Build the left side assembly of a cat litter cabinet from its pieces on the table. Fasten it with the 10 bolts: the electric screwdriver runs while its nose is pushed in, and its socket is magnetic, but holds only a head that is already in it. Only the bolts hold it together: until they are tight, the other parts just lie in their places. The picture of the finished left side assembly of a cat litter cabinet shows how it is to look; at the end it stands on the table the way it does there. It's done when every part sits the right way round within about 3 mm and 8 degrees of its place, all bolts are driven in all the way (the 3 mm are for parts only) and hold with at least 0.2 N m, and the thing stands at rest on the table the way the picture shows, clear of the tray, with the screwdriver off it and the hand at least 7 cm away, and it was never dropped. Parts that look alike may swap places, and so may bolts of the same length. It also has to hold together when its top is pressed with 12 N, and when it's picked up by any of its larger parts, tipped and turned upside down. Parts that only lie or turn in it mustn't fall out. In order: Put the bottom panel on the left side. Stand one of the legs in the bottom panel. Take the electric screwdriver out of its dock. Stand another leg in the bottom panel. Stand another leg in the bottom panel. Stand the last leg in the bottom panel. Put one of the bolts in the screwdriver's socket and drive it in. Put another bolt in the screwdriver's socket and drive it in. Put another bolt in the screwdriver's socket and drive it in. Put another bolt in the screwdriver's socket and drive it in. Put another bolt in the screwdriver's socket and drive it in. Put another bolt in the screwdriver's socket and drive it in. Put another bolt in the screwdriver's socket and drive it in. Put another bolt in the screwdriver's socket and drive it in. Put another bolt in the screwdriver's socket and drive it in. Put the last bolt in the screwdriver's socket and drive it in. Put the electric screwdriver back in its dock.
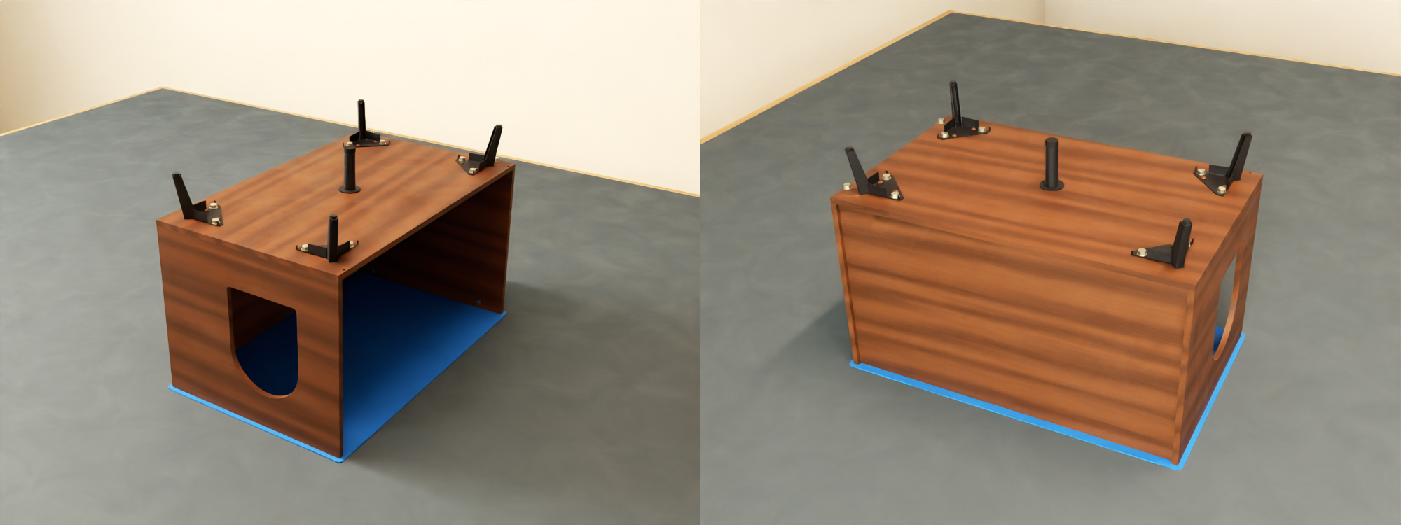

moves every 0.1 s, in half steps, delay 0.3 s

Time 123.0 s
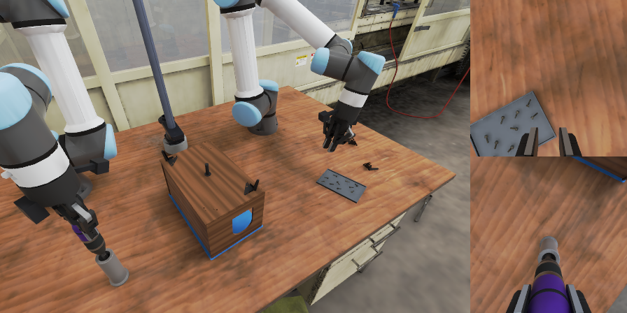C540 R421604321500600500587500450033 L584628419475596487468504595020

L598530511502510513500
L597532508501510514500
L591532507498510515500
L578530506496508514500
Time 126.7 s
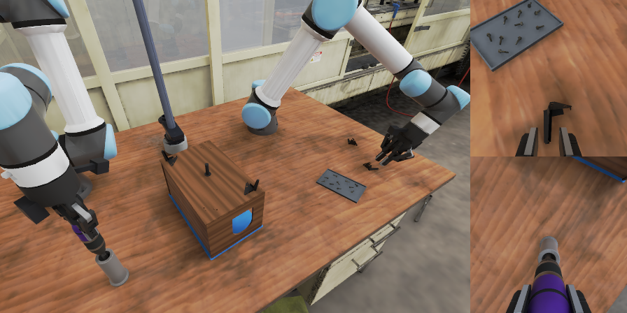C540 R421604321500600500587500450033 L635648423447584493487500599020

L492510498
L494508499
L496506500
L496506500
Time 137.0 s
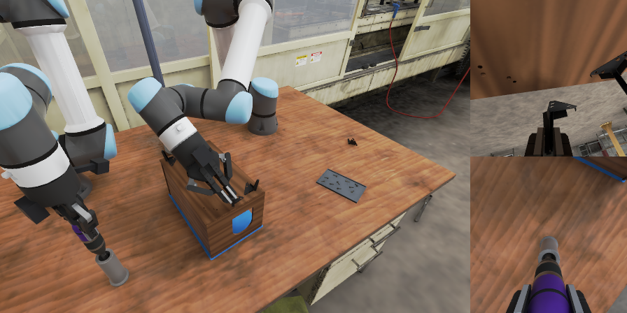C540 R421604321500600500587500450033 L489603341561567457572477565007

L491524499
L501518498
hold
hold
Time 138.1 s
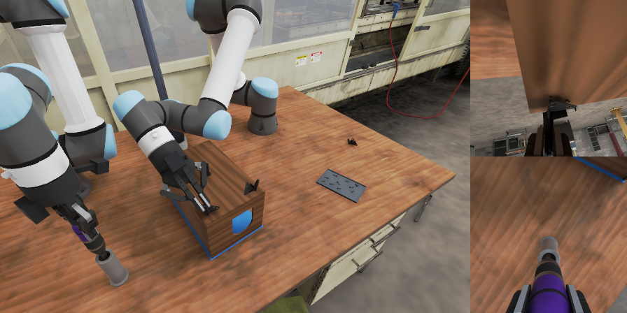C540 R421604321500600500587500450033 L479608340560561448575480563007

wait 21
L499504502
L499508502
L500508500
L500506500
hold
L500502500
hold
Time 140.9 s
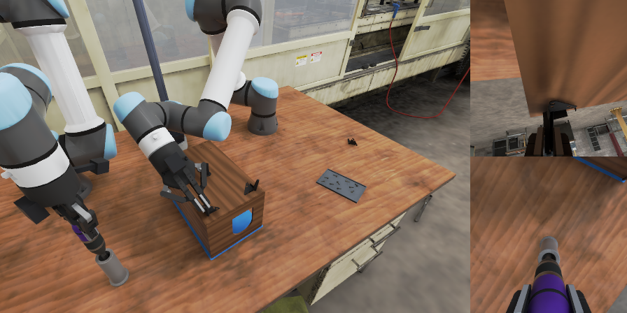C540 R421604321500600500587500450033 L479610340560561448575480563007

hold
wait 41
L500500500500500500515
L500500500500500500512
hold
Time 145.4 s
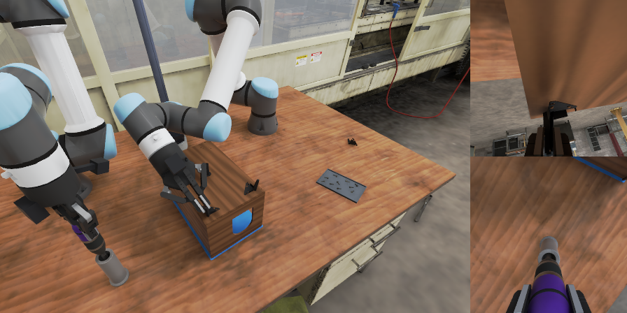C540 R421604321500600500587500450033 L479610340560561448575480563007

hold
L496496502
L489488510
L483478520503500499500
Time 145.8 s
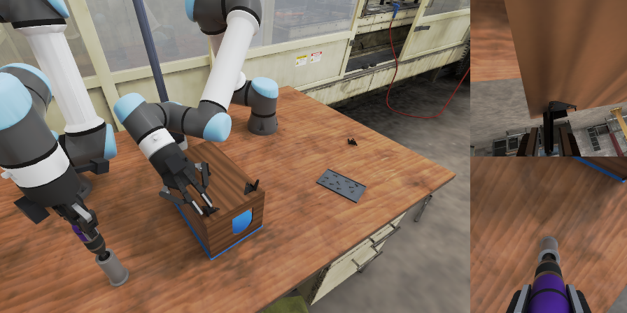C540 R421604321500600500587500450033 L479610340560561448575480563019

L489472538510500499500
L505472551517500498500
L531480562527500497500
L553490572535500495500
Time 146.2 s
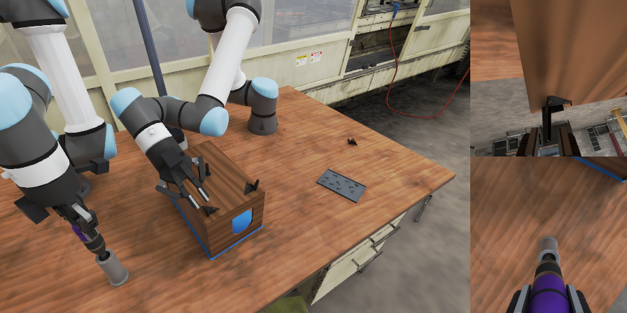C540 R421604321500600500587500450033 L476606345560562450575478562019

L563494574539502497500
L568498574541502501500
L569500575539502504500
L574502576540502507500
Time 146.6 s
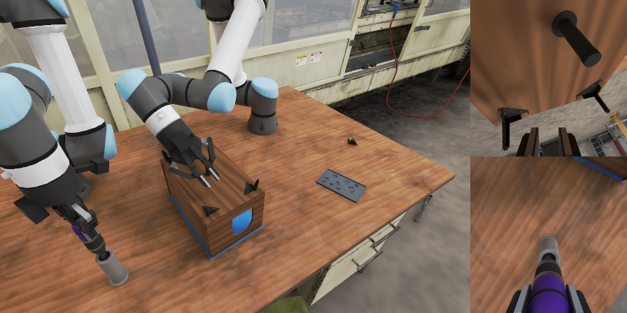C540 R421604321500600500587500450033 L486603360561570464575463554019

L577506575538504511500
L580508577537506512500
L577508575535506516500
L578510573532506516500
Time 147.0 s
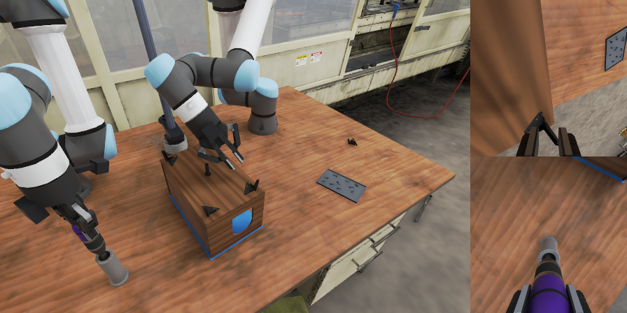C540 R421604321500600500587500450033 L502603376557580483579453540019

L580512572528506519500
L581514571525508521500
L580514570522508522500
L579516571519508523500
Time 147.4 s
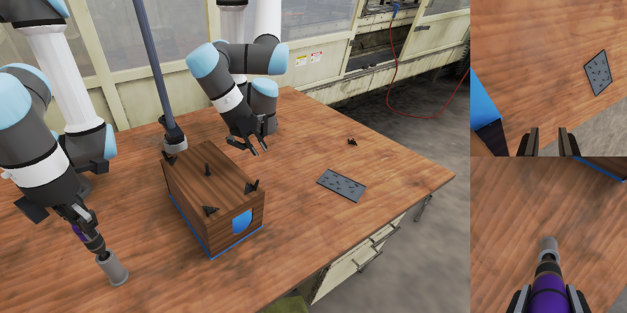C540 R421604321500600500587500450033 L519606392546589499586456525019

L577516570515510525500
L578516569511510525500
L578518569508510526500
L580520570505510524500
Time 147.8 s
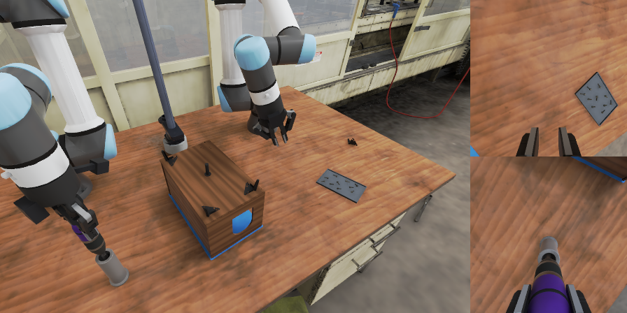C540 R421604321500600500587500450033 L536609407530595509594470513019

L581522568500510523500
L579522567499510522500
L580524565497510521500
L578524564492510521500
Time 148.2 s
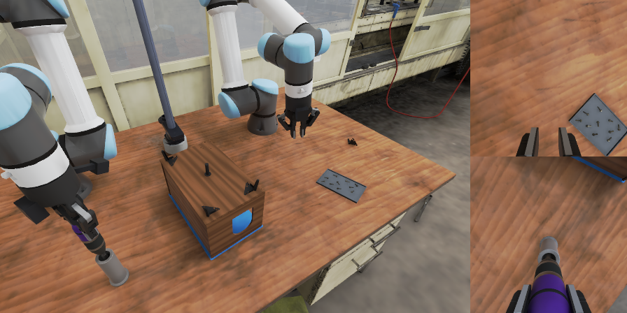C540 R421604321500600500587500450033 L554613421512599510599488504019

L577526563489510519500
L578526562486508515500
L578528562485508514500
L580530561482508511500
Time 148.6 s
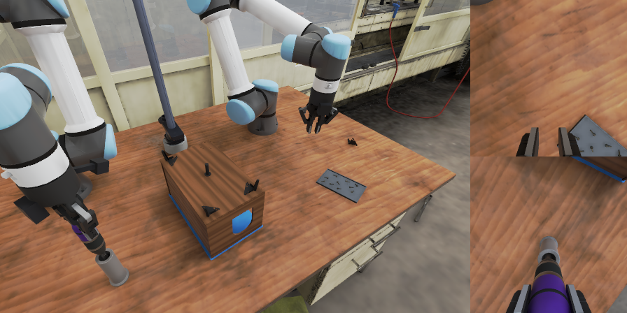C540 R421604321500600500587500450033 L571619435495600503600505496019

L580534561481508509500
L579536560480508507500
L580538561477506503500
L579538560477506500500
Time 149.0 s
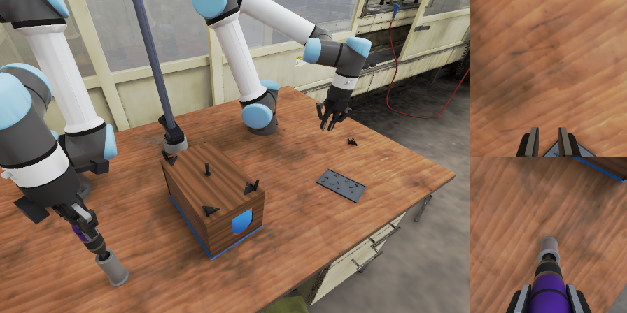C540 R421604321500600500587500450033 L588625448485598490598514489019

L578540557476504498500
L577542554476504493500
L568542547479502492500
L555538537483502493500
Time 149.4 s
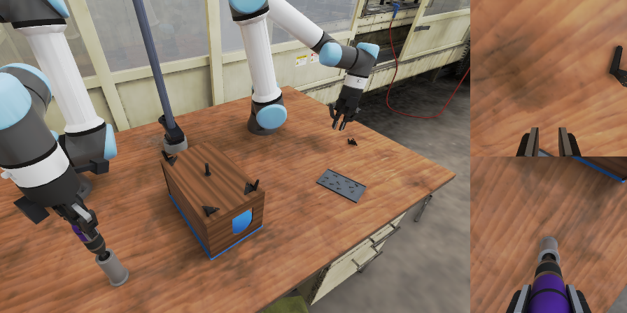C540 R421604321500600500587500450033 L605634462482595473598513482019

L540528526488502493500
L526518515492500493500
L513510505
hold
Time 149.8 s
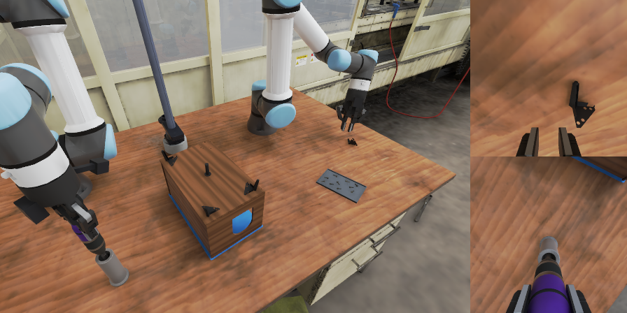C540 R421604321500600500587500450033 L618641470485591460597506479019

hold
hold
L500500500
hold
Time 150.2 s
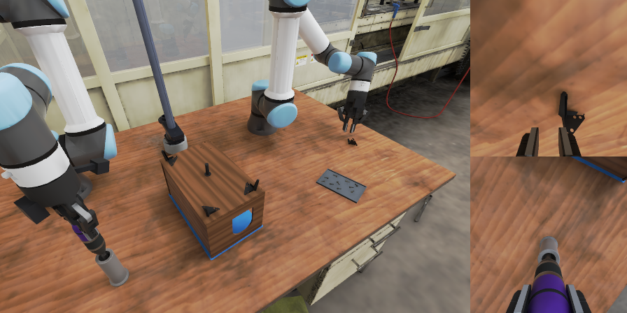C540 R421604321500600500587500450033 L619643471487590459598504479019

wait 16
L502502501
L512510507497500498500
L521522512493500496500
L521530508490500497500
L518534501493500496500
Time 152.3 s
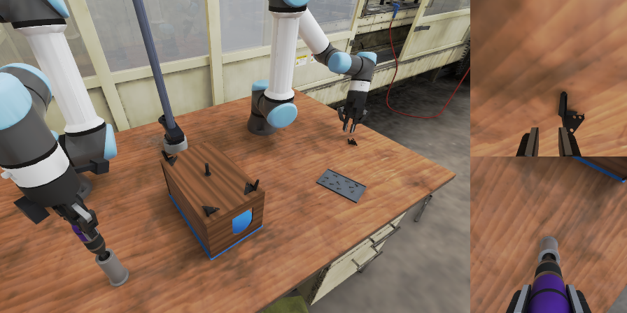C540 R421604321500600500587500450033 L620643471488590459598504479019

L509530496
L501524491
L496516491
L497514494
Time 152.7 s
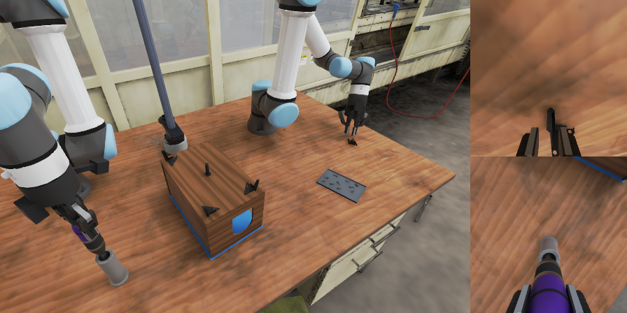C540 R421604321500600500587500450033 L624650472489588454598501479019

L500510496
L500506496
hold
hold
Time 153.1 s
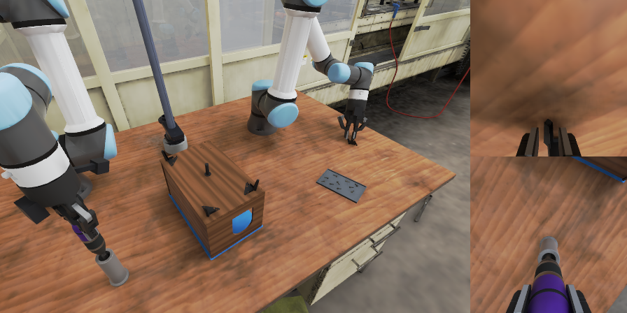C540 R421604321500600500587500450033 L624653471490588454598500479019

L500500500500500500480
hold
hold
hold
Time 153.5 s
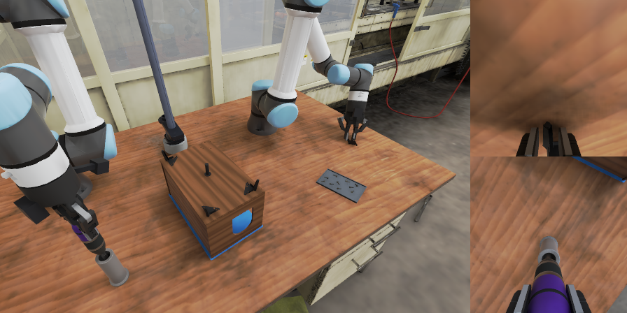C540 R421604321500600500587500450033 L624654470490588454598500479018

hold
L500494500
L500482500
L500474500
L500474500
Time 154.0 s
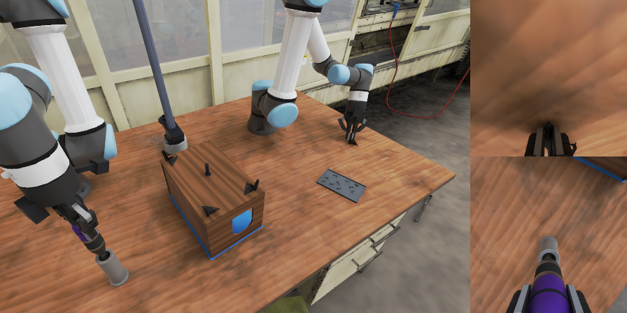C540 R421604321500600500587500450033 L623654470490588454598500479007

L500482500
hold
hold
hold
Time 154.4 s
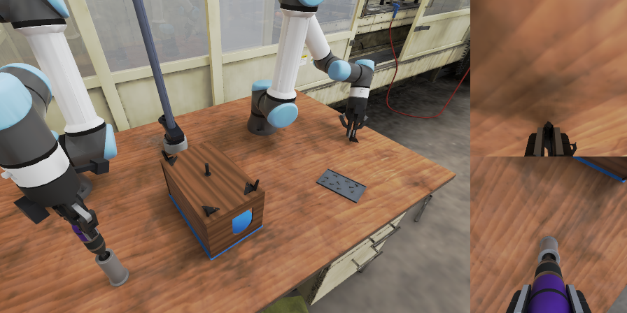C540 R421604321500600500587500450033 L624649470490588454598500479007

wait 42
L498498499
L495486497501502503500
L488472488501504505500
L472462472507506511500
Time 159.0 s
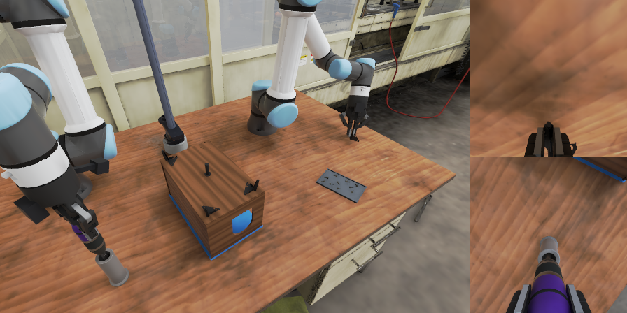C540 R421604321500600500587500450033 L624648470490588454598500479007

L456458456512510519500
L443458443516514523500
L431462439520516525500
L425466438524516523500
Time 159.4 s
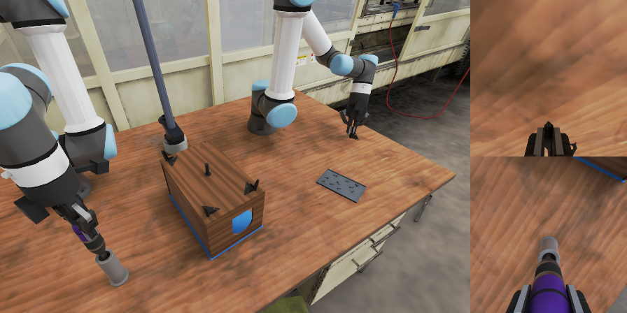C540 R421604321500600500587500450033 L619642466483589458597507476007

L422468438526516522500
L420470439528518519500
L419472444529518514500
L417472447531516511500
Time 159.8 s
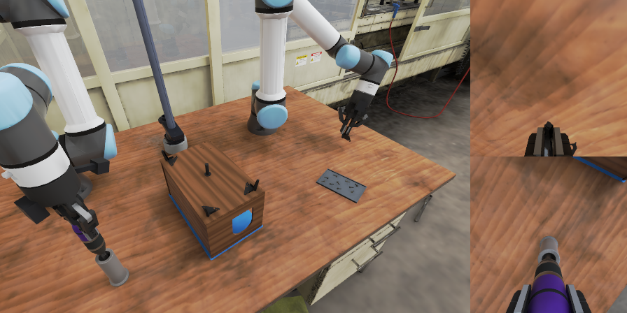C540 R421604321500600500587500450033 L604634453465591476591527468007

L416474449533516508500
L415474451533518503500
L413476454531518502500
L413474458530518497500
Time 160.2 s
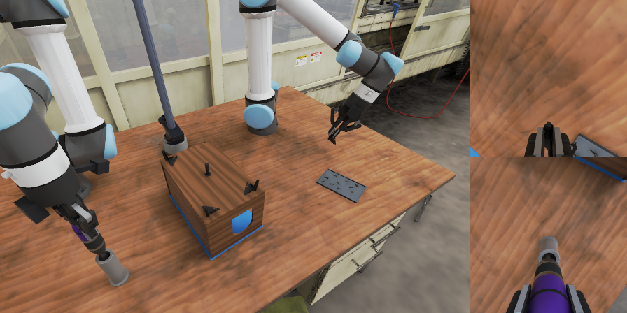C540 R421604321500600500587500450033 L586628441456590502584542465007

L415476460529518494500
L413476458528520491500
L416478462528520488500
L413476466525520485500
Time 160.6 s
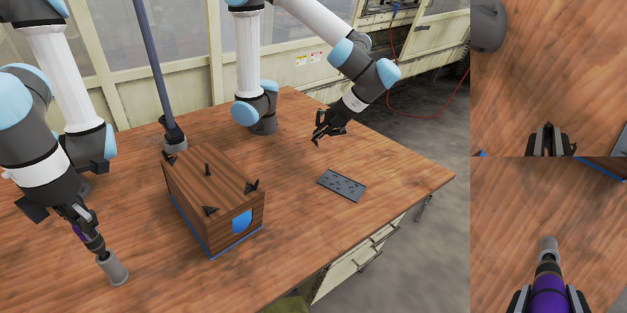C540 R421604321500600500587500450033 L567622432460587529580549465007

L411476469524518482500
L413478470521518480500
L415480471519520479500
L417478475516522477500
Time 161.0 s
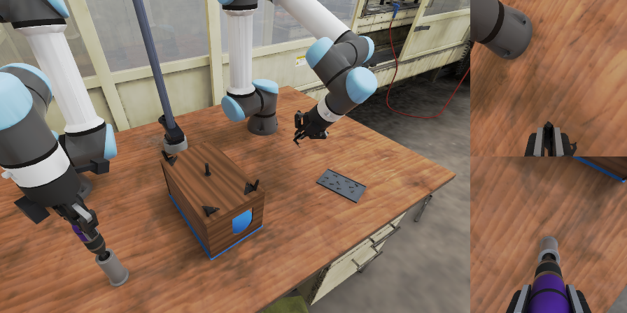C540 R421604321500600500587500450033 L548617424476582552580547462007

L416478477514522476500
L415480478511520474500
L419482480508520475500
L418482482506522474500
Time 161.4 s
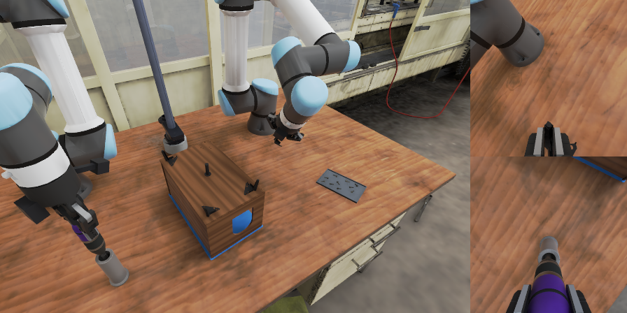C540 R421604321500600500587500450033 L530612418500577564581538455007

L417482484504522473500
L419484485502524473500
L420486486499524474500
L421488489496524475500
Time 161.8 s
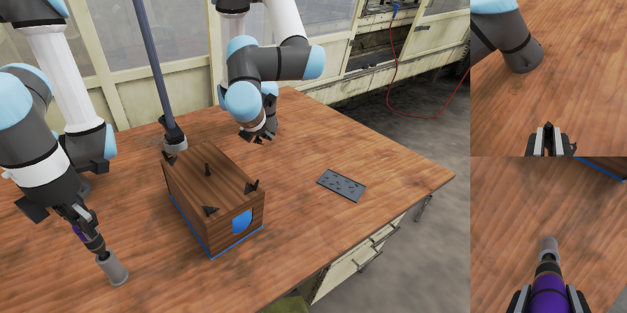C540 R421604321500600500587500450033 L512608414527570566579523443007

L421488493494524475500
L422490494492524474500
L421492496489524475500
L425498498490524478500
